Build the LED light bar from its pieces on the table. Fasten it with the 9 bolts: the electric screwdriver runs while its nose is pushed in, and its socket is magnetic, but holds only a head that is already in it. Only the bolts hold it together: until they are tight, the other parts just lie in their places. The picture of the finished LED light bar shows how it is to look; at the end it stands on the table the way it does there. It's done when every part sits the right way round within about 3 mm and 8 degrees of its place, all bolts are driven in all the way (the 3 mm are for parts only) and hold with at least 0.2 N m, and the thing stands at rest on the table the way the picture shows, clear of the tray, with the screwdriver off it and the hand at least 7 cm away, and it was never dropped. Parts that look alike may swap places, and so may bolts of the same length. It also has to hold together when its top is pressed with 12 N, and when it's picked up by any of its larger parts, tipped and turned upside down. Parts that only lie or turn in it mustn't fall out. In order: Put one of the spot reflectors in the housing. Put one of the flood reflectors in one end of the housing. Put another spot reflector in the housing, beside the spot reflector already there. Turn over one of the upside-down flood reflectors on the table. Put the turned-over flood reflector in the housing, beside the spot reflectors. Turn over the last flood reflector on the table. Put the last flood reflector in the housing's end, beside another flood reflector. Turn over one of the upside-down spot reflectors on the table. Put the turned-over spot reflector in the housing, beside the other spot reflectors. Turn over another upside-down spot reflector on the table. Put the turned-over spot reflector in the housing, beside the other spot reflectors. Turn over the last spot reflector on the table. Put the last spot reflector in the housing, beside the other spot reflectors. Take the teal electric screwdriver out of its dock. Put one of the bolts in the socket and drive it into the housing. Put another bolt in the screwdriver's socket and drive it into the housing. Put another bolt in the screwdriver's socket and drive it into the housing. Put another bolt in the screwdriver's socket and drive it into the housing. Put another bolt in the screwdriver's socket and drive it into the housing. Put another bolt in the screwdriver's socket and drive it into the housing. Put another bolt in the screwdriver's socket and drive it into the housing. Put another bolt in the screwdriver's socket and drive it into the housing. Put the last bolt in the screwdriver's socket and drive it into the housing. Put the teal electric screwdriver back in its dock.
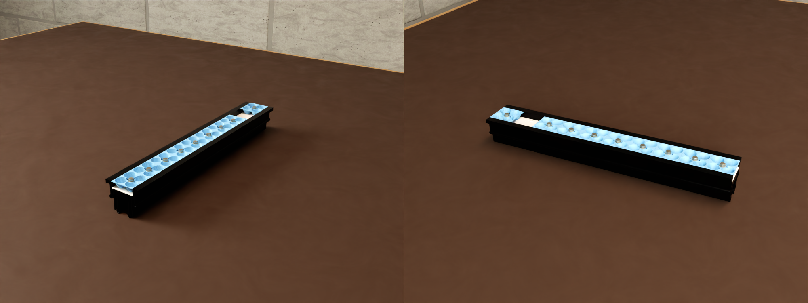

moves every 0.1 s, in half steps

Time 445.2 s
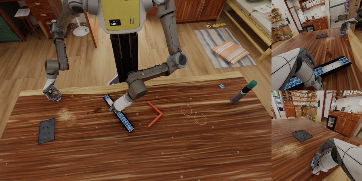C556 R357714377534588467428502431000t518541622i520559624m507549568r489547560e349655499 L467701353480594526578499562024t515477622i517421624m507453580r489456571e563662413

R500492494513500515500t502508497
R500494494514498512500
R499494492514498512500
R498492492515500514500t502508497
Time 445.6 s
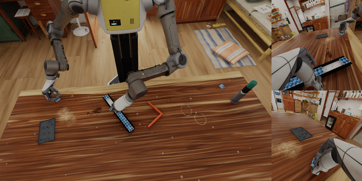C556 R357713376527593475428502431000t518541623i520559624m507549568r489547560e345654493 L467700353480594526578499562024t515477622i517421624m507453580r489456571e563662413

R498494494515500514500t502508497
R498494492515500514500t502508497
R499496492515498514500i501491495
R500496494515498514500
